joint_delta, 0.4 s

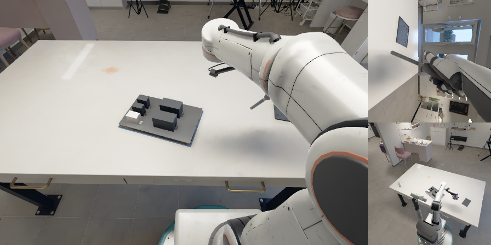R joints -10 -6 114 -100 127 13, 369 -148 210, -65 -42 -64, 49 -87 7, 0, tips 92 135 113, 30 54 109, 8 48 86, -16 50 87, -40 54 72. Torso joints 290. Base. Head 0 50. Camera 18 156 592, 64 0 -77, 0 -100 0

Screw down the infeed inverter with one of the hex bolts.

R621490516689387720500t499500501i500500496m499501497r500502497l500500500 B500500500
